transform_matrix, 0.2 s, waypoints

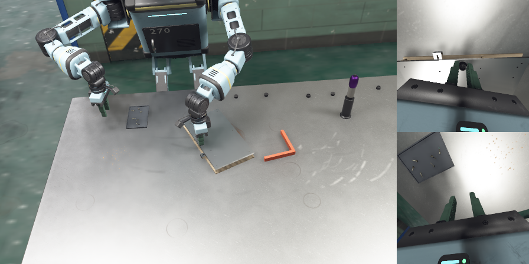R 482 -292 121, 0 0 -100, 98 -18 0, 32. L 625 113 47, 0 -1 -100, -98 -18 0, 19. Base. Camera 1808 178 1287, -70 -4 -71, 2 100 -8
right matrix: 0.178 0.984 0.002 0.482 0.984 -0.178 0.000 -0.292 0.001 0.002 -1.000 0.121; gripper: 0.032
left matrix: 0.175 -0.985 0.004 0.625 -0.984 -0.175 -0.007 0.113 0.007 -0.003 -1.000 0.047; gripper: 0.019
base: 0.000 0.000 0.000

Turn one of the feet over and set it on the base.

left gripper: 0.032
